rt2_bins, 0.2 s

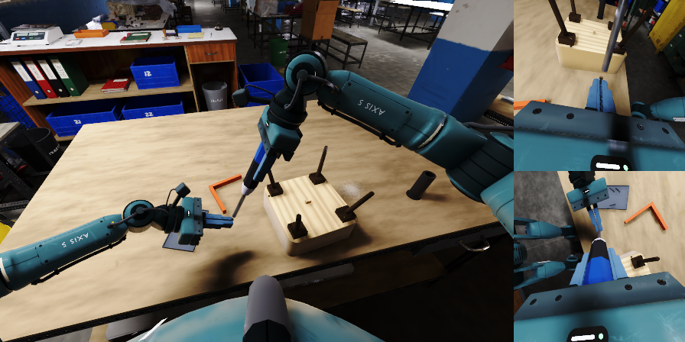R 448 12 288, -10 36 -93, 98 18 -3, 31. L 428 92 113, 24 -88 -42, -97 -26 0, 2. Base. Head 2 43. Camera 112 3 598, 73 3 -68, 4 -100 0

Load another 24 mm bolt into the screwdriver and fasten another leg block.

0 128 128 128 128 128 128 254 127 127 133 128 128 128 248 128 128 128 128 128
